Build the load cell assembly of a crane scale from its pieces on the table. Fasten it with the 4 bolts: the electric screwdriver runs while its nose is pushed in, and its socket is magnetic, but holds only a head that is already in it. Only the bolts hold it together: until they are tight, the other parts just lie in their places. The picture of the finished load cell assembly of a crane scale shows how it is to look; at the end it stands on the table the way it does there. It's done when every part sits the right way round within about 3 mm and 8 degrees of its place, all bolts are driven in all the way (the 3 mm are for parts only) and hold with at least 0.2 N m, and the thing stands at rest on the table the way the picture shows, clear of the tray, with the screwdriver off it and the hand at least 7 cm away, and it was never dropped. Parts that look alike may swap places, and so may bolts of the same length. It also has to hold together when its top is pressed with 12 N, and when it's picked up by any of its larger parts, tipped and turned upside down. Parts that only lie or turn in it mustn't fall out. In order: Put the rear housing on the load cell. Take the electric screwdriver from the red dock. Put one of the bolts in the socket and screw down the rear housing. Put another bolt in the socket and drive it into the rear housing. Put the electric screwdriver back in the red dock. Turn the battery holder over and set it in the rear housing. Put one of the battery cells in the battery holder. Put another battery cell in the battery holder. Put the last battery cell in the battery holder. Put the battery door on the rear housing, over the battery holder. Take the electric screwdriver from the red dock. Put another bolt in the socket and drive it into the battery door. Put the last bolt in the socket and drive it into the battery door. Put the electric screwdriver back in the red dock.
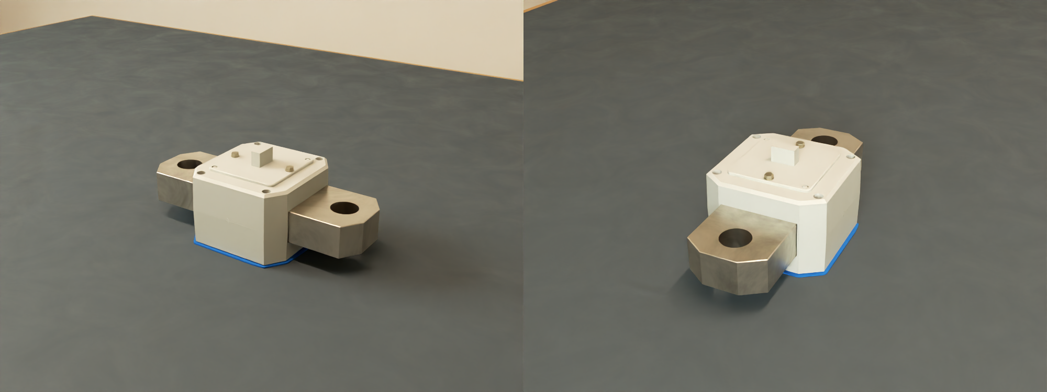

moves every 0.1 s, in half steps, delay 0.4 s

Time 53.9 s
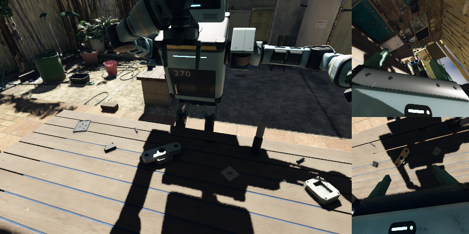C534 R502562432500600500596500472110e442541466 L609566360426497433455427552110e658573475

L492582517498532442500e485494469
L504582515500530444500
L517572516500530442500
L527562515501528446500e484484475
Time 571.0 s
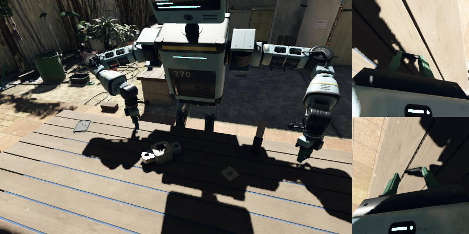C534 R435666483501600500542499409060e378589532 L637667412502600495588500547044e660576478

L456404500
L452406501500498500500
L445410505500496500500
L429430508502486499500
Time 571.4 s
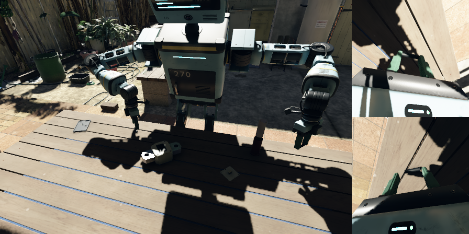C534 R434666483501600500542499409060e378589532 L627644413503600495588500547044e661571482

L413452509502476501500
L401476510502470501500
L395494512504466499500e463520423
L393500510502464499500
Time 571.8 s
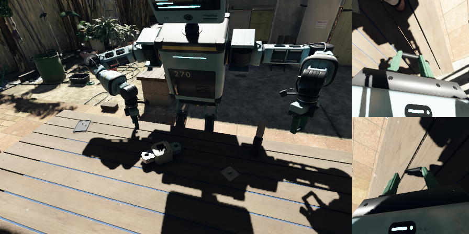C534 R435666483501600500542499409060e378589532 L616623414503600495587500549044e660572477

L392498508502462501500
L393502510502462501500
L395502510502464501500e434514423
L392502508501462502500
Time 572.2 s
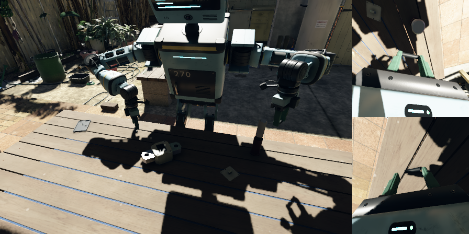C534 R434666483501600500542499409060e378589532 L597619416504600497575499566044e654576466

L389500505501462502500e419504428
L392498507502464501500e417492437
L391498511502462501500e415482444
L393498512501462502500e415476452
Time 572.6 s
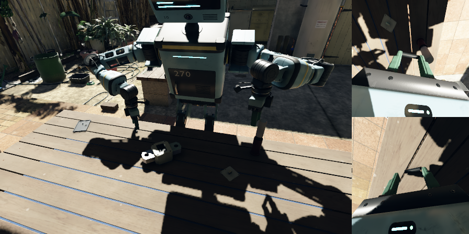C534 R435667483501600500542499409060e378589532 L574619418504600500555498584044e641580448

L391500511501462502500
L391498511501462502500
L391498513501464504500
L393500512501464504500
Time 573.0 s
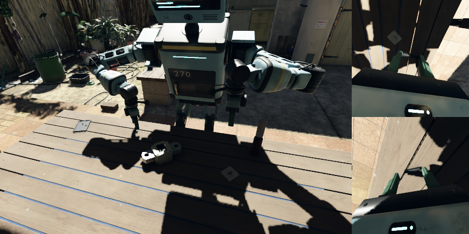C534 R434666483501600499542499409060e378589532 L547619420504600503525496597044e617578431

L395502512501464502500e403494482
L398508509501464502500
L400512508499466502500
L410524507499474502500
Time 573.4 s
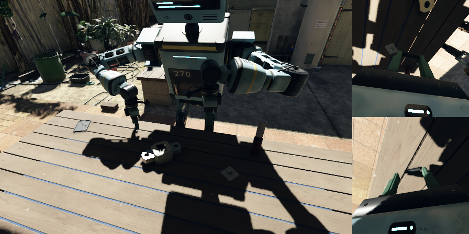C534 R434666483501600500542499409060e378589532 L526618423502600504501496600044e601577425

L425536507501480502500
L439544505501486502500
L449550504499490502500
L461550503
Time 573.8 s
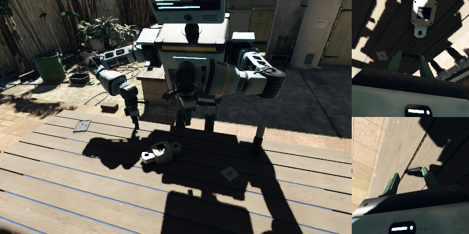C534 R434666483501600500542499409060e378589532 L503620425500600505474495596044e579577422

L473548501
L478548502
L480546502500498500500
L480546502
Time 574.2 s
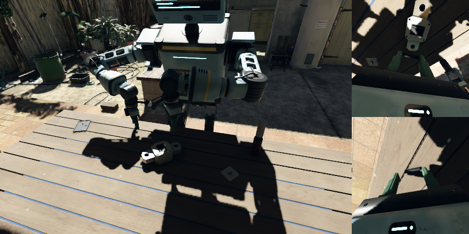C534 R434666483501600500542499409060e378589532 L489629426498600505463495593044e567582424

L482544503
L480546504
L482544501
L480542504
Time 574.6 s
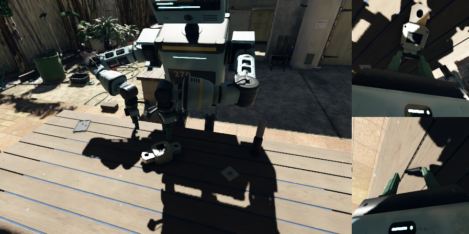C534 R435666483501600500542499409060e378589532 L483640427498600505462495592044e561587426

L484538501
L490526501
hold
hold
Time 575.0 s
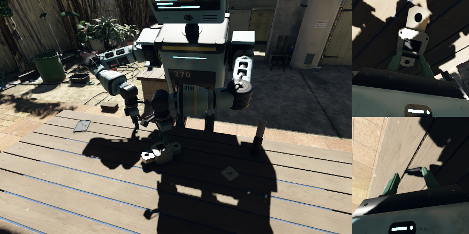C534 R434666483501600500542499409060e378589532 L479649427498600505461494592044e557592428

hold
hold
hold
hold
